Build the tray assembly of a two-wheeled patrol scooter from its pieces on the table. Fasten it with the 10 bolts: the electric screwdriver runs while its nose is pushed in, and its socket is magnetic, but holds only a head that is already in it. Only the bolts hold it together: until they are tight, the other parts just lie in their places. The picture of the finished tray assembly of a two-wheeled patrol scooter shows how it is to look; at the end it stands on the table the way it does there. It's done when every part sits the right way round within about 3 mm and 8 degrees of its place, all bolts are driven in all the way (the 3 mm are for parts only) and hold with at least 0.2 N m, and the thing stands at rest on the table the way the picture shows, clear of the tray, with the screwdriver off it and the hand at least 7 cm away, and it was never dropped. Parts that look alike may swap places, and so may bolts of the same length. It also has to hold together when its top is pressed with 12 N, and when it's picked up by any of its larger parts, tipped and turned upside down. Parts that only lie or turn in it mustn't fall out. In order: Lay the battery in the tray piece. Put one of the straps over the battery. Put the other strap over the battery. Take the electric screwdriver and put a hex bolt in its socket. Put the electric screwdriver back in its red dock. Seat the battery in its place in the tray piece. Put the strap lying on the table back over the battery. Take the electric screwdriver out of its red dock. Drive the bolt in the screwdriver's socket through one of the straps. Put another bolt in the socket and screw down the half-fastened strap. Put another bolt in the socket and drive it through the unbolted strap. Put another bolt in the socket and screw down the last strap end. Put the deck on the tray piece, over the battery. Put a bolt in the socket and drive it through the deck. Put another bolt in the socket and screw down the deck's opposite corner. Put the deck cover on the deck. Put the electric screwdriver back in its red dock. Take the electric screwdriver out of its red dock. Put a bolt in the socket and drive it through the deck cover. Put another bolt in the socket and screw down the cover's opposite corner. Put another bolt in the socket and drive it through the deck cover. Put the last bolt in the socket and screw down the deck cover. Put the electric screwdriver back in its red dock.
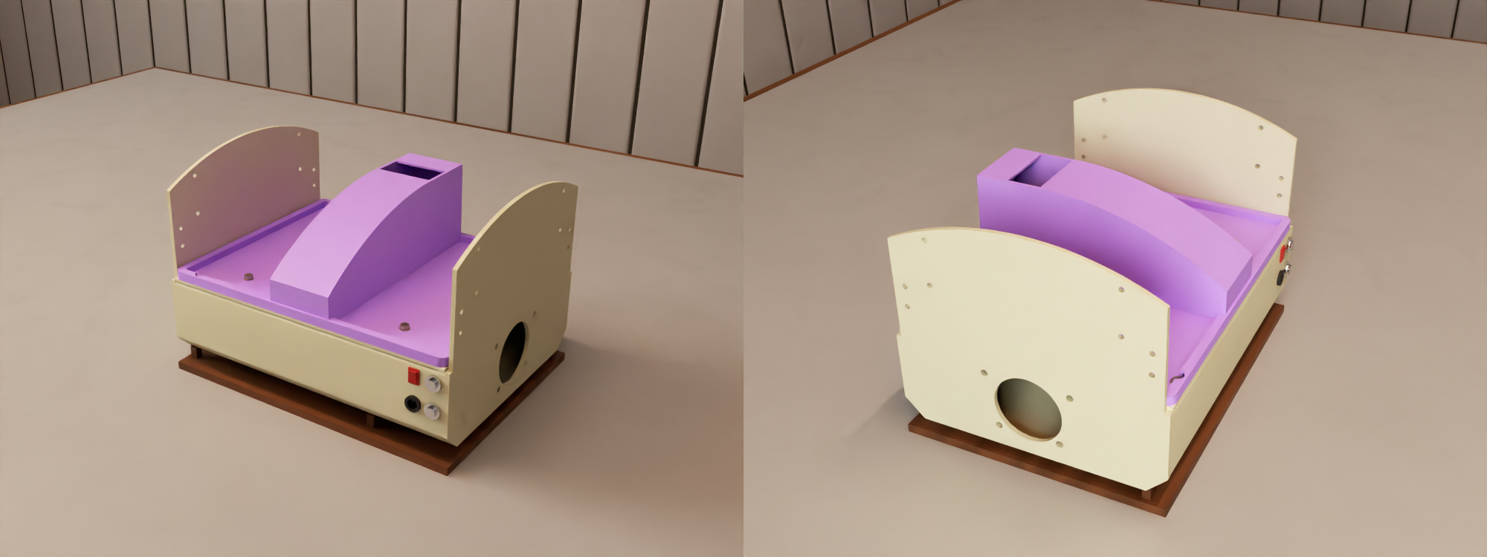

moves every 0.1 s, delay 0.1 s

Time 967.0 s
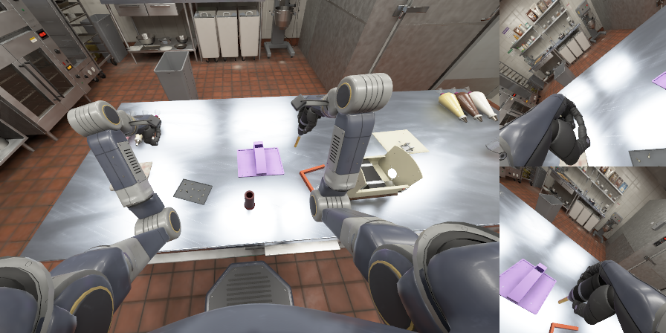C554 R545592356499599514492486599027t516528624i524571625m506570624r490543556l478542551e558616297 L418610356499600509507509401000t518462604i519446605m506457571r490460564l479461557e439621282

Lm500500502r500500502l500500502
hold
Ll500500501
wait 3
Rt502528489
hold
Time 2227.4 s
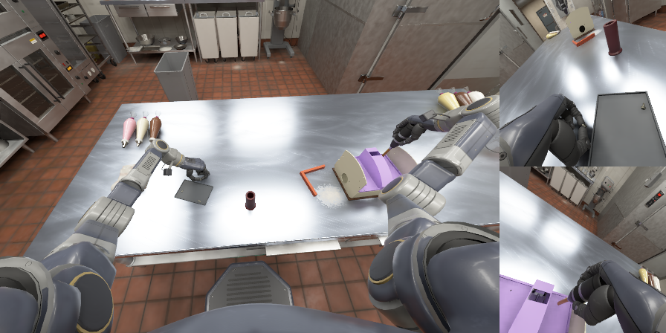C554 R649620369497600502509498600027t516527624i524569625m506569624r490543556l478541551e598596294 L442674354508598484405502469000t518463605i519447607m507456564r490458558l479459552e410608283

hold
hold
hold
Lt500498500i500502499
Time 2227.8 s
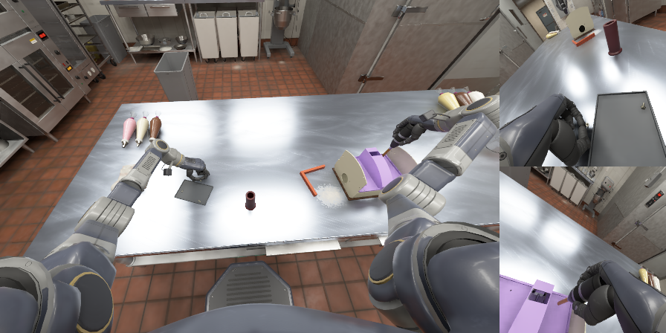C554 R649620369497600502509498600027t516527624i524569625m506569624r490543556l478541551e598596294 L442674354508598484405502469000t518462604i519448606m507456564r490458558l479459552e410608283

hold
Li500502500
L499499498
L500495498
Ri497486496 L500491498t500498500i500502499
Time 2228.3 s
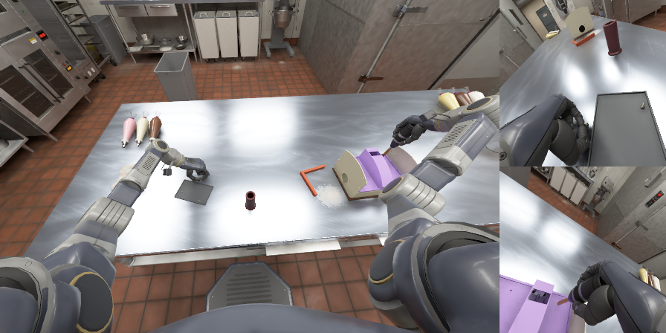C554 R649620369497600502509498600027t516527624i524569625m506569624r490543556l478541551e598596293 L442673353507598483405502469000t518461605i519449607m507456564r490458558l479459552e410608282

L499489498t500497500
L499492498
L499503499i500503499
hold
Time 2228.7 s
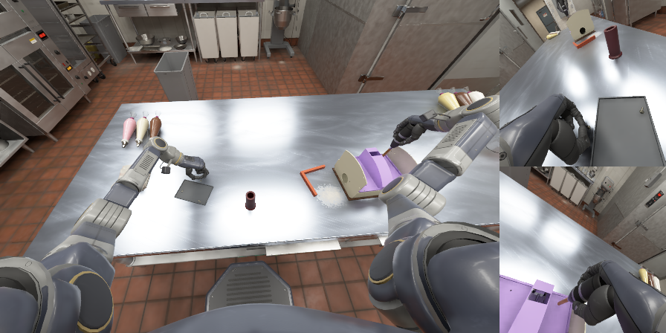C554 R649619369497600502509498600027t516527624i522570625m506569624r490543556l478541551e598596294 L442671353507598483405502469000t518460606i519449607m507456564r490458558l479459552e409608282

L500502499
Lt500497499
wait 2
Ri499486496 Li501503498
L499497498
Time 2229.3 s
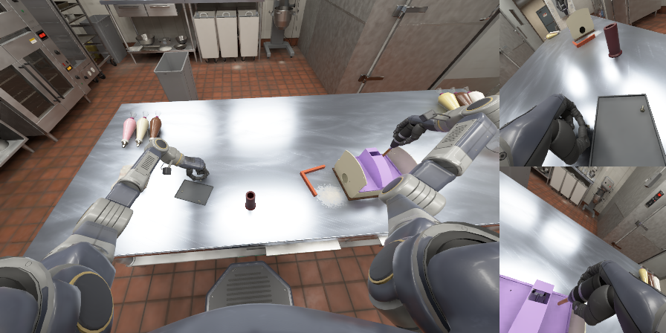C554 R649620369497600502509498600027t516527624i523569625m506569624r490543556l478541551e598596293 L442672353507598483405502469000t518460606i519449607m507456564r490458558l479459552e410608282

L499493497
L499493497
L499496498
Rm500485494
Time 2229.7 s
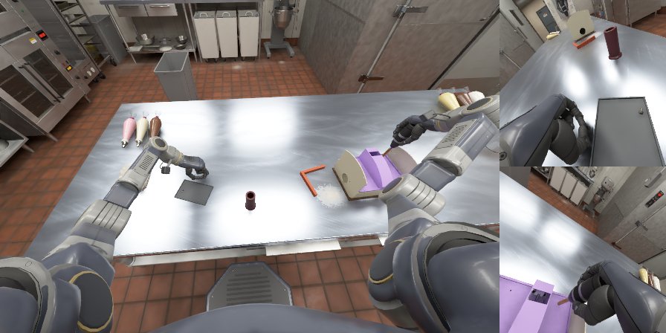C554 R649620369497600502509498600027t516527624i523569625m506569624r490543556l478541551e598596293 L442669353508598483405502469000t518460606i520449607m507456564r490458558l479459552e409608281

hold
hold
hold
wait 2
L496493505t500498499i500502499m500500501r500500501
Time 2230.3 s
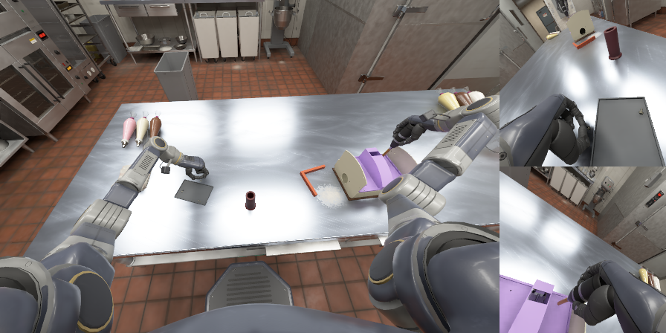C554 R649620369497600502509498600027t516527624i523569625m507569624r490543556l478541551e598596293 L442669353507598483405502469000t518460606i520449607m507456564r490458558l479459552e409608281

L493484513t500502500i499496500m499500505r500502503l501501503
L494485512t500505500i499492500m499499507r500502506l500501503
Lt500506501i499492501m500501504r500501504l500502506
Lm500500502r500500503
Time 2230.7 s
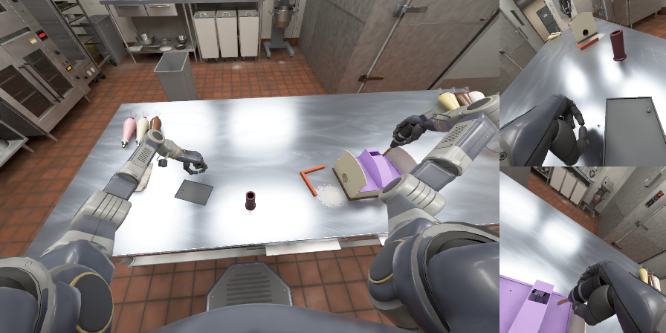C554 R649620369497600502509498600027t516527624i523569625m507569624r490543556l478541551e598596293 L440665357507598483405502469000t517464606i519442608m506456570r490460563l479460556e409604285

L499499498m500500502r500500502
Lr500500502
Lm500500502r500500502
Lm500500502
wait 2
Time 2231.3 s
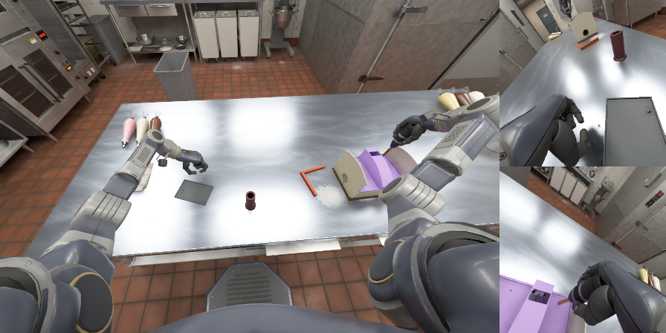C554 R649620369497600502509498600027t516527624i523569625m507569624r490543556l478541551e598596293 L440665357507598483405502469004t517467607i519440608m506456574r490460566l479461559e409604285

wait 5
L500502497
L503506494
L504511491
L503515489
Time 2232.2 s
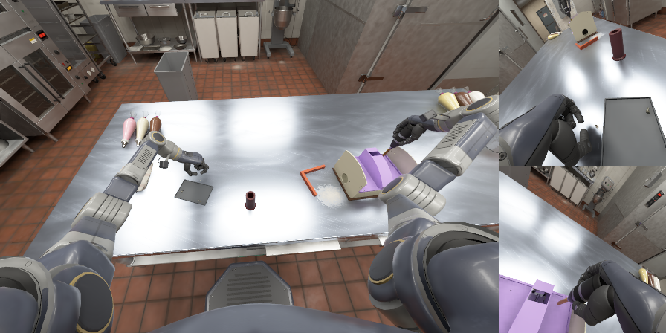C554 R649620369497600502509498600027t516527624i523569625m507569624r490543556l478541551e598596293 L442668356507598483405502469004t517467607i519440608m506456574r490460566l479461559e409606284

L501515491
L500512496
L500509498
L500507498
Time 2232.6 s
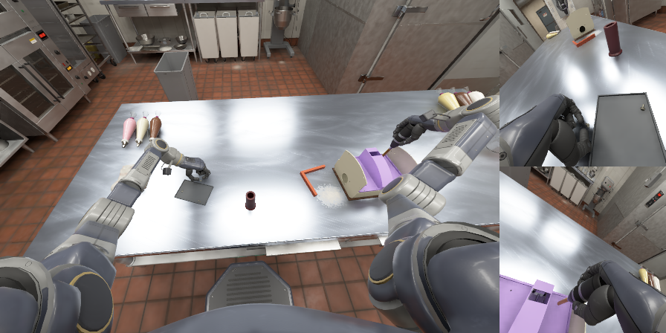C554 R649620369497600502509498600027t516527624i523569625m507569624r490543556l478541551e598596293 L442673354508598483405502469003t518466606i519440608m506456574r490460566l479461559e411608283

L500506498i500500499
hold
Lt500500501i499499500
hold
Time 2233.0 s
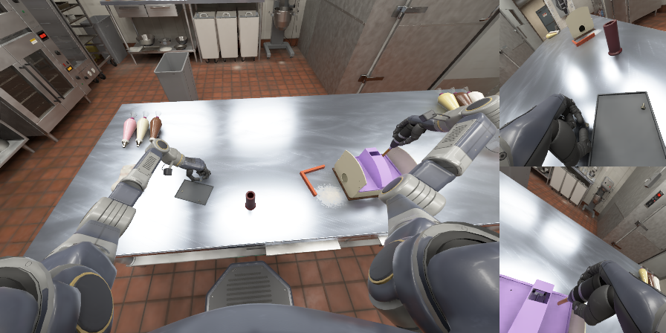C554 R649620369497600502509498600027t516527624i523569625m507569624r490543556l478541551e598596294 L442673354507598484405502469003t518466605i518440607m506456574r490460566l479461559e411608283

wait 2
Lt500499502i500501501
Lt500496501i501504500
hold
Li500505500
Li500504501
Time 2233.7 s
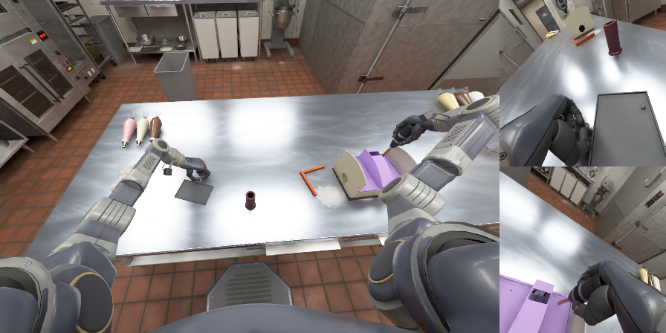C554 R649620369497600502509498600027t516527624i523569625m507569624r490543556l478541551e598596294 L442673354507598484405502469000t518464605i519443607m506456574r490460566l479461559e411608283

Li500504501
Lt499498501i500504500
Lt499498501
Lt499497501
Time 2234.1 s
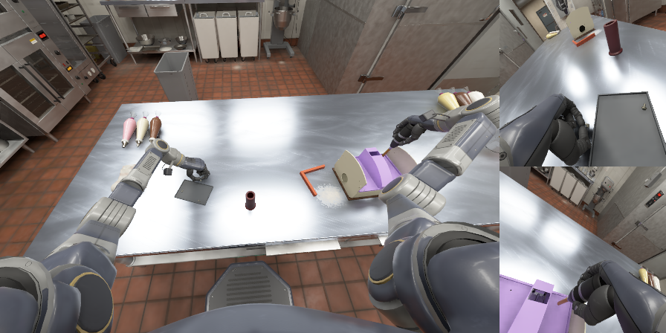C554 R649620369497600502509498600027t516527624i523569625m507569624r490543556l478541551e598596294 L442673354508598484405502469000t518462605i519448607m506456574r490460566l479461559e411608283

hold
Lt500497501
Lt500497501
hold
Lt499497501
Lt500500499
Lt500498498i501504498m500500497r500500497l500499498
Lt500498499l501500497
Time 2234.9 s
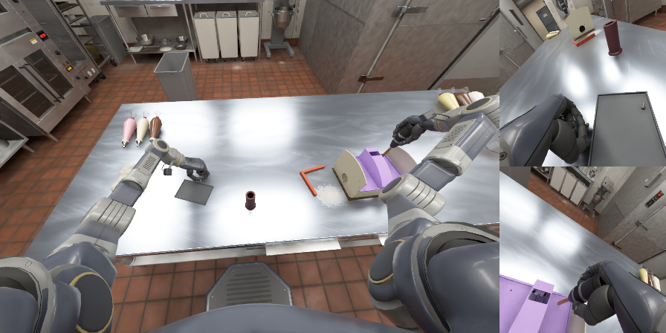C554 R649620369497600502509498600027t516527624i523569625m507569624r490543556l478541551e598596294 L442673354508598484405502469000t518460605i519448607m506456574r490460566l479461559e411608283

Lm500500497r500500497l501500497
Lm500500497r500500497l501499498
Lm500500497l500500498
Lm500500497r500500497l500500498
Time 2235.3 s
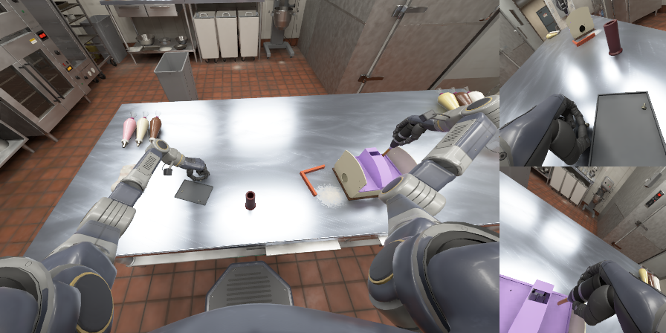C554 R649620369497600502509498600027t516527624i523569625m507569624r490543556l478541551e598596294 L442674354508598484405502469000t518460605i520449607m506456569r491460561l479460556e411608283

Lm500500497l500500498
Li500502499
Lt500499500i499500500m500500501r499500501l500500501
Lt499502501i499496501m500499504r500500502l500501504
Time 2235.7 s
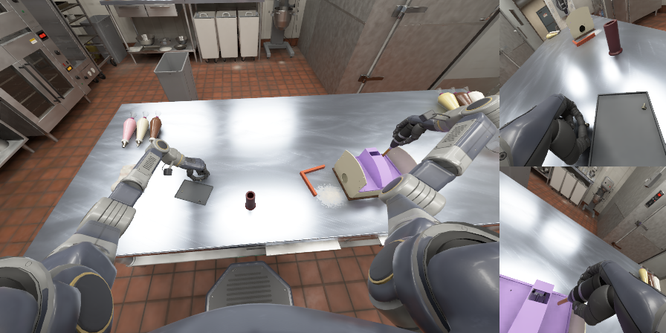C554 R649620369497600502509498600027t516527624i523569625m507569624r490543556l478541551e598596294 L442674354508598484405502469000t518460605i519448607m506456566r490460559l479460554e411608283

Lt500503501i499494501m500499505r500499505l500501503
Lt500504502i499494502r500499504
Lt500505503i499494502m500500502r499499503l500500502
L499503498i499494503m500500502r500500502
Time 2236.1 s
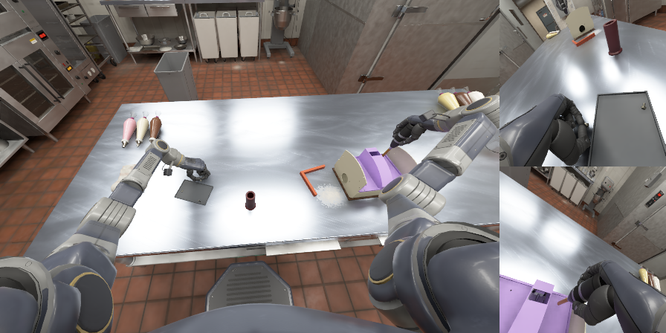C554 R649620369497600502509498600027t516527624i523569625m507569624r490543556l478541551e598596294 L442674354508598484405502469000t518461604i519445606m506455571r490459564l479461557e411608283

L499502498t499506504i499494503
L499501497t499506504l500500502
L499501496t499506504i499496503m500501501r500500501
L500503495
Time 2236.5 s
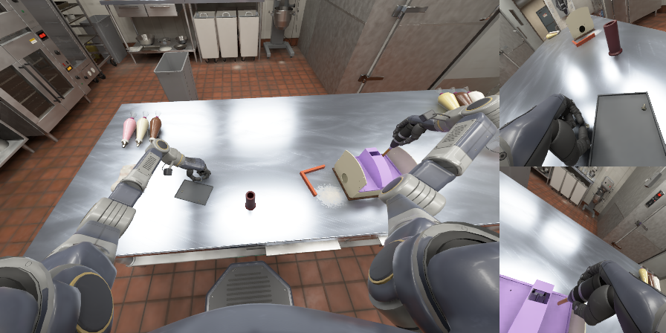C554 R649620369497600502509498600027t516527624i523569625m507569624r490543556l478541551e598596294 L443673354508598484405502469000t517463606i518441608m506455573r490459566l478461560e411609282

L500504495m500501501
Ri498487497 L499506496
Lt501504503i500499501
Rt503529489 Lt501502501i500501500
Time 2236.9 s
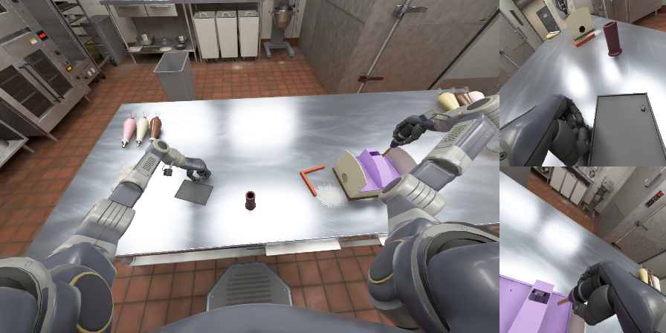C554 R649620369497600502509498600027t516527624i523570625m507569624r490543556l478541551e598596294 L443673354508598484405502469001t517464606i518441608m507456574r490459566l478461560e411609282

Ri498486496m499485493 Lt501498499i500504498m500500498r500500498l501499498
Lt501497499m500500497r500500497
Lm500500497l501500497
Lm500500497r500500497l500500497
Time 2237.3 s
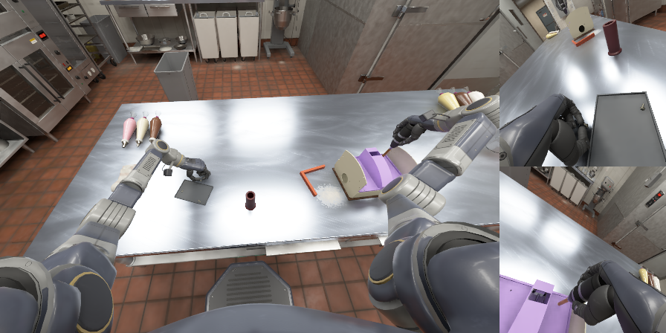C554 R649620369497600502509498600027t517527624i523570625m506569624r490543556l478541551e598596294 L443674354507598484405502469000t517462604i519444606m507456571r490459564l479460558e411609282

Li500501500m500500497r500500497
Lm500500497l500500498
Lt501499501i500501500m500500497r500500497l500499498
Lm500500497l500499498
Lr499499498l500499498
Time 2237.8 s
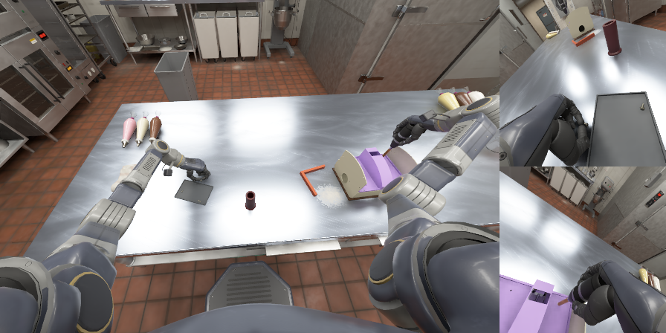C554 R649620369497600502509498600027t517527624i523570625m506569624r490543556l478541551e598596294 L443674353507598484405502469000t518461604i519445606m507456567r491459560l479460554e411609282

Lm500499498r499499498l500499498
hold
Rt502529489 Li500501501r500499499
hold
Lt500499501
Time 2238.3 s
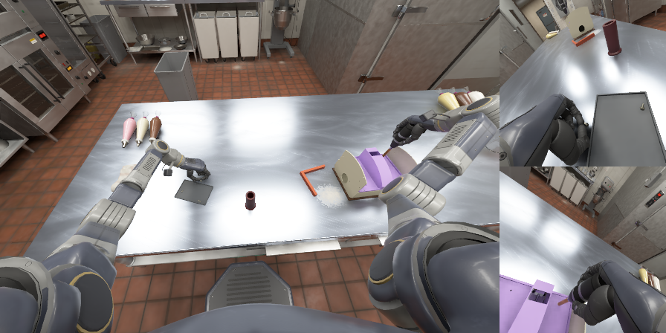C554 R649620369497600502509498600027t517527624i523570625m506569624r490543556l478541551e598596294 L443674354508598484405502469000t518460604i519446606m507455564r490458557l478459552e411609282

Li500501500
Rt501529489
hold
hold
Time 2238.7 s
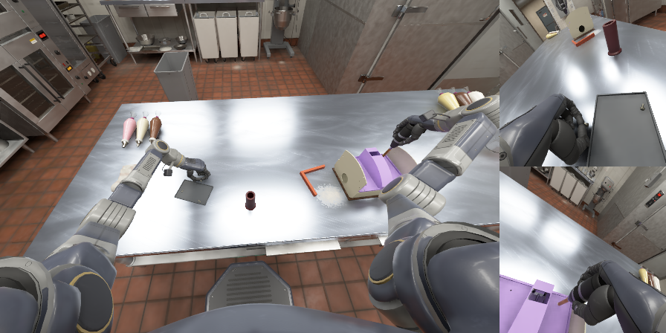C554 R649620369497600502509498600027t516527624i523570625m506569624r490543556l478541551e598596294 L443674353508598484405502469000t518459604i519446606m507455564r490458557l478459552e411609282

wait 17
Lt500500501i500500501m500500502r500500501l501501501
Lt500502502i500498502r500501504l501502503
L499503497t500504502i499497502m500501505r500503505l501502506
L499501497t500505503i499496502m499501508r500501506l500501505
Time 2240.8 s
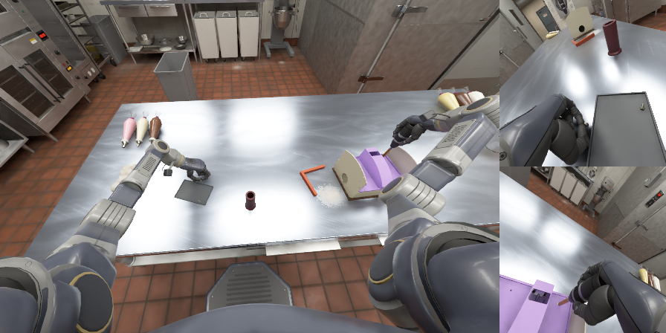C554 R649620369497600502509498600027t516527624i523570625m506569624r490543556l478541551e598596294 L443674353508598484405502469000t518459604i519446606m507455566r490459560l479460554e411609282

L499501496i499495502
L500501495t499505503i499496502r500499503l500500502
L500503496i499497502m500500502r500500502
L499505497t500505503
